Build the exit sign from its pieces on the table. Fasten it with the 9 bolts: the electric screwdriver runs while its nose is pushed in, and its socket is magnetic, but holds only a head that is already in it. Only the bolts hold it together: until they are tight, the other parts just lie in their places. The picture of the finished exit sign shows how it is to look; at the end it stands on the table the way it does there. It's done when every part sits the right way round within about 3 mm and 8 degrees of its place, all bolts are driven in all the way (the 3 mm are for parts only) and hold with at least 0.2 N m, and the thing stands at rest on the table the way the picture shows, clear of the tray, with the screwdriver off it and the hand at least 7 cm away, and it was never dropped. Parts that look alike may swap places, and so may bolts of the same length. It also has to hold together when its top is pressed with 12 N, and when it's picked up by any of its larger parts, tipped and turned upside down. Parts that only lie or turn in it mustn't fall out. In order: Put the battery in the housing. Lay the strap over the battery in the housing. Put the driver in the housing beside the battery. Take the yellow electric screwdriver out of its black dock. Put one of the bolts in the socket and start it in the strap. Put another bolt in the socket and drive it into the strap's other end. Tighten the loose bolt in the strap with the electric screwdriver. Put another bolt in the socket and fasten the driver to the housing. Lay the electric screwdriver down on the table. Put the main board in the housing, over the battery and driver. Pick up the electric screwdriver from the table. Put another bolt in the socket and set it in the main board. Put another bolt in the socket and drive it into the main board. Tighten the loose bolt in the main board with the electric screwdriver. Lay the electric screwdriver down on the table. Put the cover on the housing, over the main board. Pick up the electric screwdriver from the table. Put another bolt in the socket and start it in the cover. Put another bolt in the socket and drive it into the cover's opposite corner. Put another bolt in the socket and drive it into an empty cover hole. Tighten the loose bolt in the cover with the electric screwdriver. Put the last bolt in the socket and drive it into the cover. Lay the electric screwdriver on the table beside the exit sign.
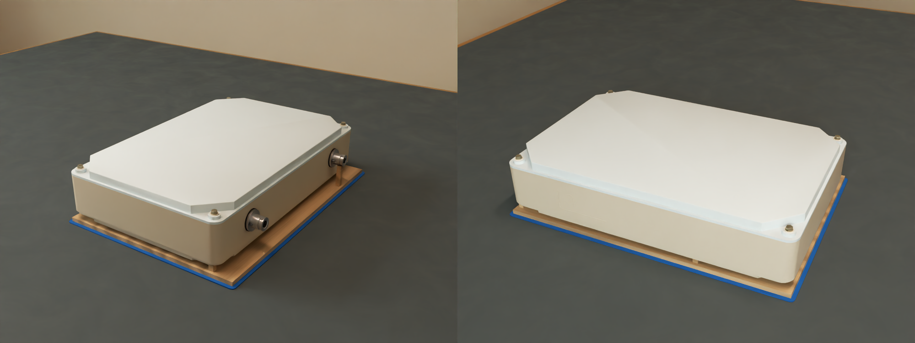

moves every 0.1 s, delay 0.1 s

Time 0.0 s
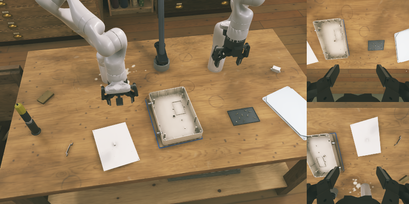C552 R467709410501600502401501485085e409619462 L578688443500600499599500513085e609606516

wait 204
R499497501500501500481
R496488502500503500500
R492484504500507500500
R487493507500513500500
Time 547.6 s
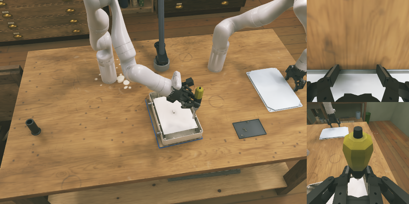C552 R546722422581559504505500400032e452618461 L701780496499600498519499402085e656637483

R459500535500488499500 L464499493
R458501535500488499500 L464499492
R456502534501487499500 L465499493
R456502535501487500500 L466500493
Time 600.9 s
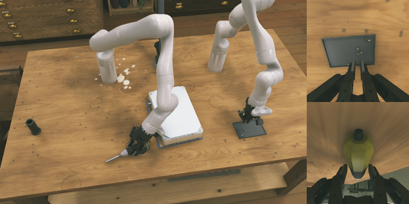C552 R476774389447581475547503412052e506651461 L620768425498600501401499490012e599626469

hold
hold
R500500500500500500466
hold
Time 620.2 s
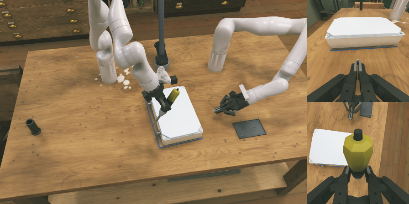C552 R517714411543590504532489406032e453612475 L582766439413548488486500599002e686671492

R548499526507501482500 L498500501499500503500
R548500525507501482500 L499500500
R548499525507501481500 L499500500
R546498524507501482500
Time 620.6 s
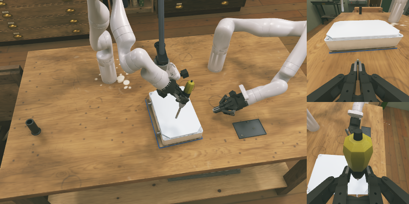C552 R537714422565576511528490405032e453612472 L581766439411545488487500599002e689676494

R542500522508501483500
R538503519507501484500e500513472
R533510516506501485500
R529515514506501486500
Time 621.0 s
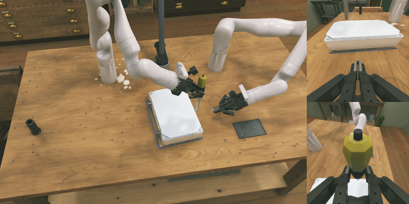C552 R554715431580557517526493404032e453616464 L581766439412545488487500599002e689675493

R525520512506501487500
R524522512506500488500
R520521510505500490500
R513516507503501494500
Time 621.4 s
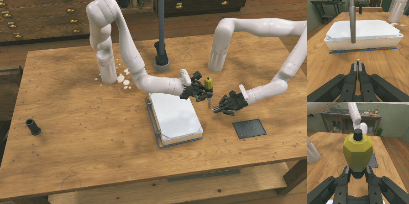C552 R565724436589540521524496403032e456627449 L581766439412545488487500599002e689675493

R507511505502501497500
R504507504
R501504502
R500502501
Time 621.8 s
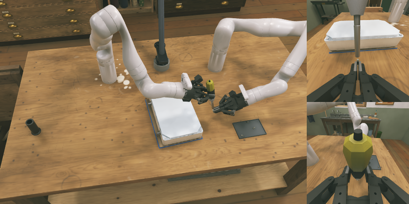C552 R567729438591536521523497403032e459633442 L581766439412545488487500599002e689675493

L500499500
hold
hold
hold
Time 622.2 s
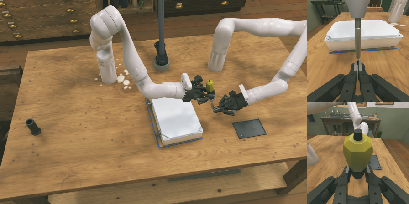C552 R567729438591536521523497403032e459634441 L581766439412545488487500599002e689675494

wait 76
R500500500
R501502500
R501504500
R502505500500500499500
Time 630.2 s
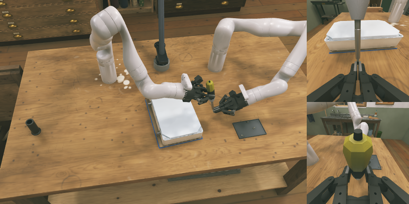C552 R568730438591536521523497403032e460634441 L581766439412545488487500599002e689675494

R502504501
R502502502
hold
R499501501
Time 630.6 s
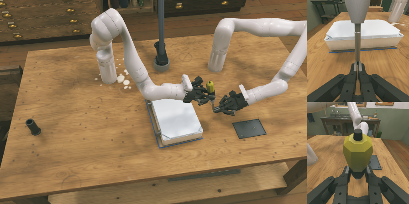C552 R568731438591536521523497403032e460636440 L581767439412546488487500599002e689675494

hold
R500501500
R501500500 L500499500
R499500500
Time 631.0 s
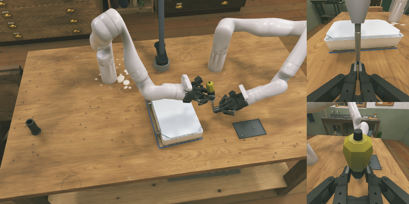C552 R568731438591535521523497403032e460636440 L581767439412546488487500599002e689675493

hold
R500500500
R502500499
R500500499
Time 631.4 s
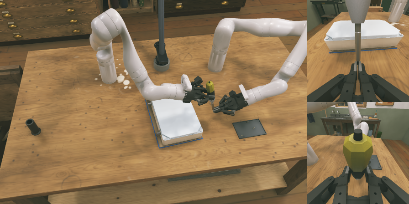C552 R568731438591536521523497403032e460636440 L581766439412546488487500599002e689675493

R498501499
R499501499
hold
R502500500
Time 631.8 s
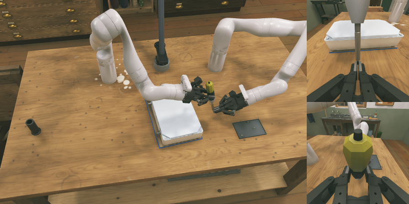C552 R568731438591535521523497403032e460636439 L581767439412546488487500599002e689675493

hold
hold
hold
R500500500
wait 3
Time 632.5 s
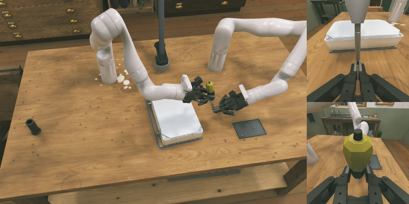C552 R568731438591536521523497403032e460636440 L581766439412546488487500599002e689675493

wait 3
R502500500
R503500500
R501500501
R498501501
hold
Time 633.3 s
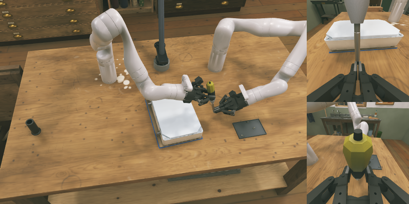C552 R568731438591536521523497403032e460636440 L581767439412546488487500599002e689675493

R501500500
R502500501
R499500502
R499501502
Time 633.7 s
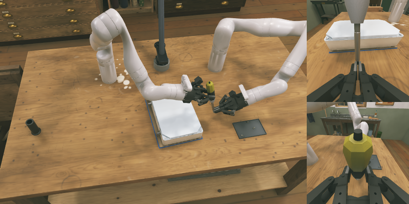C552 R568731438591536521523497403032e460635440 L581766439412546488487500599002e689675493

R502500501
R502500501
R499500502
hold
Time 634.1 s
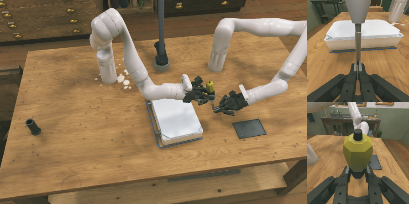C552 R568731438591536521523497403032e460635440 L581766439412546488487500599002e689675494

R500500501
hold
hold
hold
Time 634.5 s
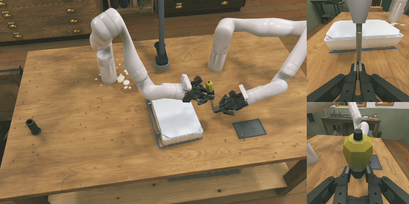C552 R568731439591536521523497403032e460635440 L581766439412545488487500599002e689675493

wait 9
R502499500
R503499500
R501500499
R498500498
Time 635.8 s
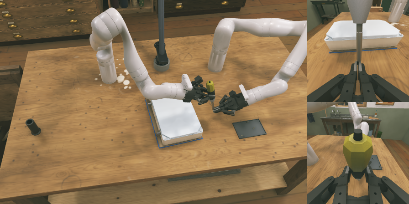C552 R568731439591536521523497403032e460635440 L581766439412545488487500599002e689675494

R499500497
R501499498
R501500499
R498500498
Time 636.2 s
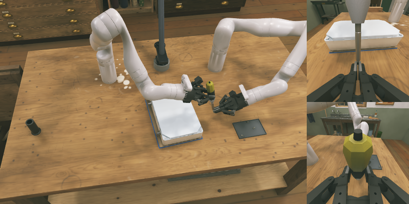C552 R568731438591536521523497403032e460635440 L581766439412545488487500599002e689675494

R499500498
R502500498
R502499500
R499500500 L499499500500501501500
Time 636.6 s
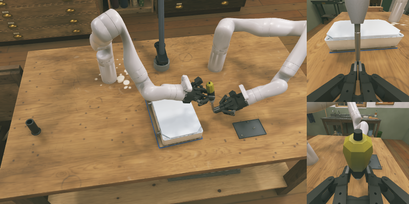C552 R568731438591536521524498403032e460636439 L582766439412546488486500599002e689675494

hold
R500501498
R501500499
hold
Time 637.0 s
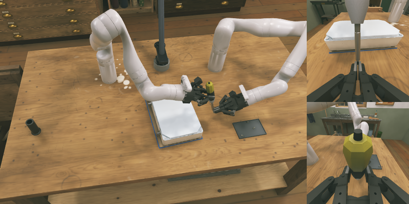C552 R568731437591536521524498403032e460636439 L581766439412545488487500599002e689675493

L500499501
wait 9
R501500500
R502499500
R501499500
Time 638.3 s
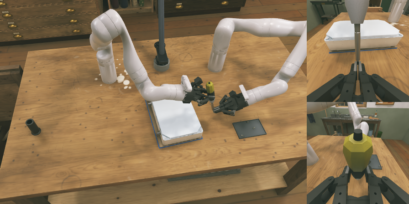C552 R568731438591536521524498403032e460636439 L581766439412545488487500599002e689675493

R499500501
R500500501
R502499501
R501499501
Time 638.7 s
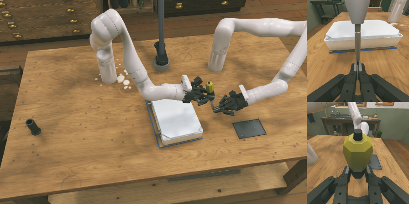C552 R568731438591536521523498403032e460636439 L581766439412545489487500599002e689675493

R498500501
R499501500
R501500500
R501499501
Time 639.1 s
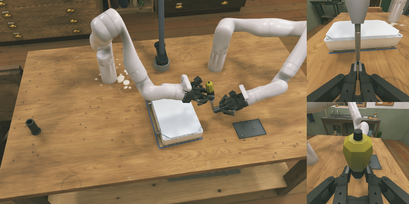C552 R568731438591535521523497403032e460636439 L581766439411545489487500599002e689675493

R499500502
R499500501
R501500501
hold
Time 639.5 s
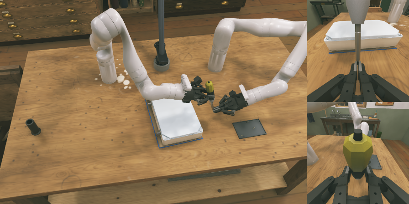C552 R567731438591535520523497403032e460636440 L581766439411545489488500599002e689675493

hold
hold
hold
hold
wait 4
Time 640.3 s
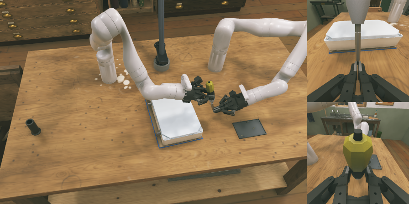C552 R568731438591536520523497403032e460635440 L581766439411545489487500599002e689675493

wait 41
R501502500
R502505499
R503506499
R502506500
hold
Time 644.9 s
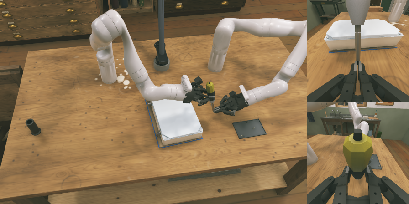C552 R568732438591536521523497403032e461636439 L582767439412546488487500599002e689675493

hold
R500500500
R500498500
R500498500
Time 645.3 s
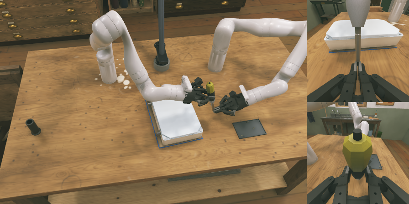C552 R568733438591535521524497403032e461637439 L582767439412546488487500599002e689675493

hold
hold
hold
hold
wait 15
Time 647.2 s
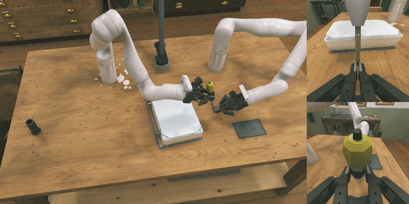C552 R568732438591536521523497403032e461636439 L581767439412545488487500599002e689675493

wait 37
L499500500500500500514
L499500500500500500507
hold
hold
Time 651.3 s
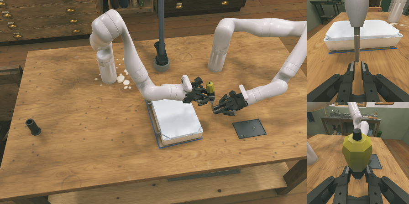C552 R568733438591536521523497403032e461636439 L581766439411545489488500599021e689676493

hold
hold
R499495500 L504499499500500499497
R496486500 L512496500501499498500
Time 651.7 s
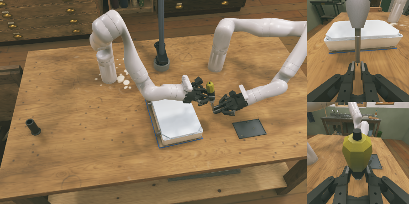C552 R568732438591536521523497403032e461636439 L581766439411545489487500599010e689676493

R489474501500499501500 L520494499503498496500
R480462505500497503500 L525496496506497492500
R471460511499496504500 L524498494508497487500
R462468517499495505500 L524500492509496485500
